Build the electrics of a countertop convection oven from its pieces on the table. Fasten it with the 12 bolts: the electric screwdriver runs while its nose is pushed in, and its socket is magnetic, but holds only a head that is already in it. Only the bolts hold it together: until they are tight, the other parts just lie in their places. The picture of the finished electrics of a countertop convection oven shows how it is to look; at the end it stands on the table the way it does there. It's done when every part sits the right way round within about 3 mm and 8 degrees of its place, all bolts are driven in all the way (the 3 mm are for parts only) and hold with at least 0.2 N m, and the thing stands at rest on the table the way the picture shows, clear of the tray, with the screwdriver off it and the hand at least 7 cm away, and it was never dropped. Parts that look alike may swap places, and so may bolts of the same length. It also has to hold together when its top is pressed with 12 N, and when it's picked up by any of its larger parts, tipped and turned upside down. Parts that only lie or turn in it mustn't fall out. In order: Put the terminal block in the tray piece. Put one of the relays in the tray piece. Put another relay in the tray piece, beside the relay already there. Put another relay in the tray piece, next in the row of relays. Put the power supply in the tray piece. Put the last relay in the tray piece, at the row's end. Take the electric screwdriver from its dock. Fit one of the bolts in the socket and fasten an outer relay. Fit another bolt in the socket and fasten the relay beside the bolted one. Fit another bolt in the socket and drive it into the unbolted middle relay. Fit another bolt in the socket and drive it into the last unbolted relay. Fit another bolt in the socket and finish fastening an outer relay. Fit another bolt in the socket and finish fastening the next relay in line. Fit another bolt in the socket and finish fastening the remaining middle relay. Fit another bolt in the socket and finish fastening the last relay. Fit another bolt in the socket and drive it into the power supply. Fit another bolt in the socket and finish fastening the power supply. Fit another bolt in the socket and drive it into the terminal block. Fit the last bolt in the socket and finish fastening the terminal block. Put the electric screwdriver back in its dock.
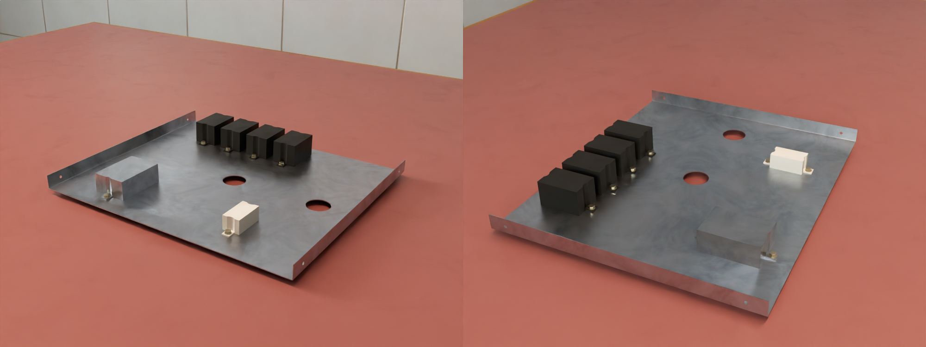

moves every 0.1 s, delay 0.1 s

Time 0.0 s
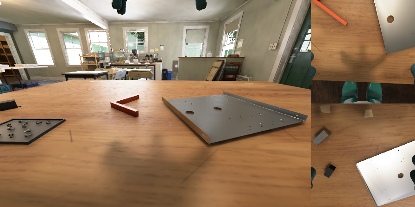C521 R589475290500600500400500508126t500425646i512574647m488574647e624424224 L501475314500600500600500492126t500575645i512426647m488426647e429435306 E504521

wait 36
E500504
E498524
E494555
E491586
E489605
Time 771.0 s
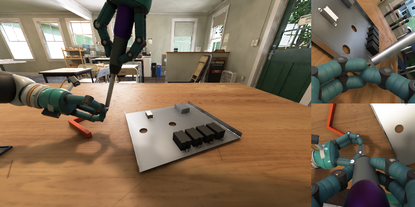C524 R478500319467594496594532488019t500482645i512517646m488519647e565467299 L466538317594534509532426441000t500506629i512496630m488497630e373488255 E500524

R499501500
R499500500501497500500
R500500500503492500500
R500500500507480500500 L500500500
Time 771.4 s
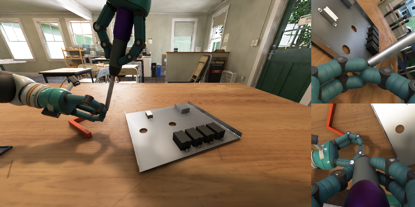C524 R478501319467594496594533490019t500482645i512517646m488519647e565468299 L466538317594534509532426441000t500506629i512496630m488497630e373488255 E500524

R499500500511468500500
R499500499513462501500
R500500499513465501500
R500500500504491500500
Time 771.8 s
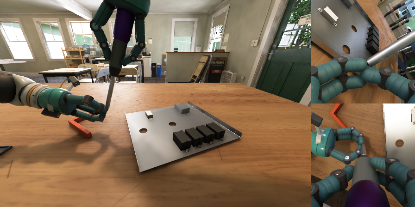C524 R478502319468595496589531534019t500482645i512517646m488519647e565467299 L466538317594534509532426441000t500506629i512496630m488497630e373488255 E500524

R500500500492521499500
R500500500486539499500 Lt500498499
R500499501484545499500
R501499501483547499500
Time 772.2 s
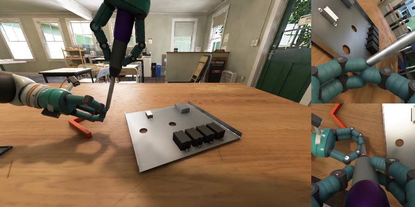C524 R478502319468595496593532516019t500482645i512517646m488519647e565467299 L466538317594534509532426441000t500506629i512496630m488497630e373488255 E500524

R501499501483547499500
R501500500483546499500
R501500500485541499500
R501500499494517500500
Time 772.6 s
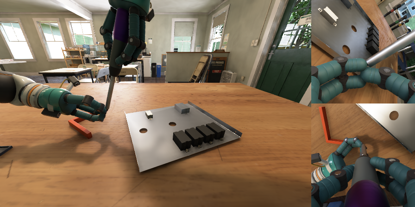C524 R478502320467594496580526445019t500482645i512517646m488519647e566467299 L466538317594534509532426441000t500505629i512496630m488497630e373488255 E500524

R500500499504490500500
R500500499505485500500
hold
hold
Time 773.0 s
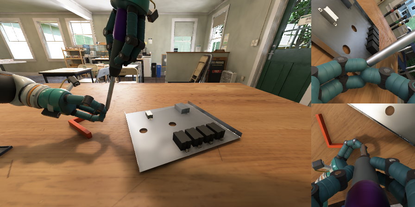C524 R478502319467594496577525441019t500482645i512517646m488519647e566467299 L466538317594534509532426441000t500505629i512496630m488497630e373488255 E500524

R500499500
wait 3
Lt500499499m500501499
L500501500t500499500i500501500
L499503500
L498505500
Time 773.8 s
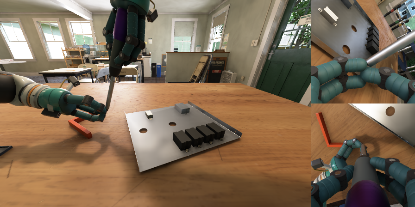C524 R478502319467594496578525442019t500482645i512517646m488519647e566467299 L466538317594534509532426441000t500506629i512496630m488497630e373488255 E500524

L497507500t500500499
L497508500m500501500
L498507500t500501500m500501500
L499504500t500499500m500501500
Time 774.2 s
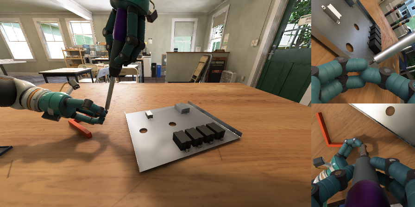C524 R478502319467594495578525442019t500482645i512517646m488519647e566467299 L465541317594534509532426441000t500506629i512497631m488496630e373490255 E500524

Lt500499500m500500499
Lm500500499
Lm500500499
Lm500501500
Lm500501500
Rt500529486
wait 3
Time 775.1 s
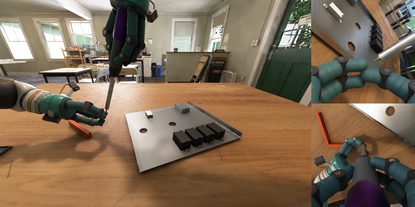C524 R478502319467594495578525442019t500482645i512517646m488519647e566467299 L465542317594534509532426441000t500506629i512497631m488496630e373490255 E500524

hold
hold
hold
hold
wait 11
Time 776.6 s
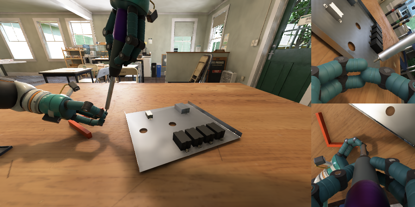C524 R478502319467594495578525442019t500482645i512517646m488519647e566467299 L465542317594534509532426441000t500506629i512497631m488496630e373490255 E500524

hold
hold
hold
hold
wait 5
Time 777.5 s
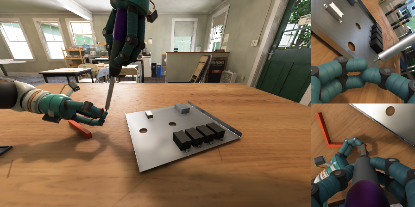C524 R478502319467594495578525442019t500482645i512517646m488519647e566467299 L465542317594534509532426441000t500506629i512497631m488496630e373490255 E500524

hold
hold
hold
hold
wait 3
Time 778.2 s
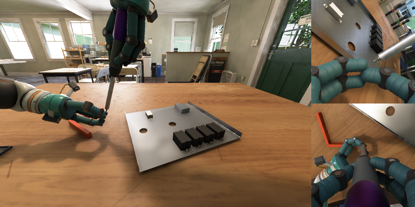C524 R478502319467594495578525442019t500482645i512517646m488519647e566467299 L465542317594534509532426441000t500506629i512497631m488496630e373490255 E500524

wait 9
Ri500476488
hold
hold
hold
Ri500476489
hold
hold
hold
L499500500
R504500502500501499500 L495501499496497501500t500501500i500499500m500499500
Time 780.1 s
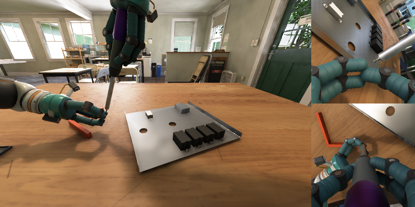C524 R478502319467594495578525442019t500482645i512517645m488519647e566467299 L465542317594534509532426441000t500506629i512497631m488496630e373490255 E500524

R508500505500503499500 L490501499490494503500t500503500i500496500m500497500
R517500510499505497500 L483501498481489505500t500505500i500494500m500495500
R526501515499508495500e512500499 L478502496474485507500i500494500m500495500
R534502518499511494500 L475503496471483508500
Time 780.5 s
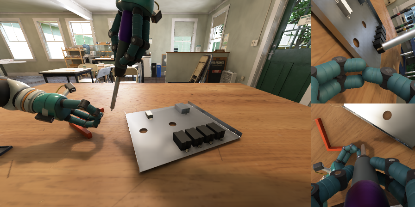C524 R482502322469595496576522439019t500482645i512517645m488519647e568467298 L461543317591539512540419456000t500508629i512494630m488494630e371486254 E500524

R540504519498512493500 L474503496470483508500
R543504522498512492500 L474503496471481507500e496469498
R543505525498513492500 L474503495472479507500
R543505526499513492500 L474503495474477507500
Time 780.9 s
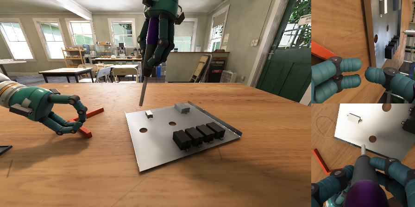C524 R499504331478598498566514426019t500482645i512517645m488519647e576466298 L449544315582555514555416507004t500511629i512490631m488490631e368472252 E500524

R542503525499513492500 L474502496475477507500
R541504524498513492500 L474503496475477506500
R539504525498513492500 L474502496476476506500
R535506524499512493500 L473503496477474506500
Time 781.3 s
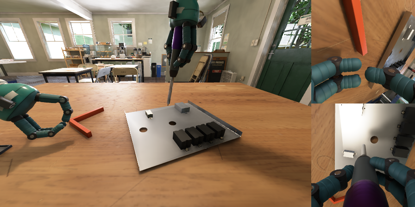C525 R517511343489599499552505415019t500481645i512517645m488519647e580469298 L437550313570569518550434556004t500511629i512490631m488490631e368467249 E500524

R531509520499510494500 L472503496479471506500
R522513513499507495500t500530485 L473504496480471506500e501483495
R512516506500504497500e501505499 L475503498480471506500
R504515502501502499500 L475503499482471506500
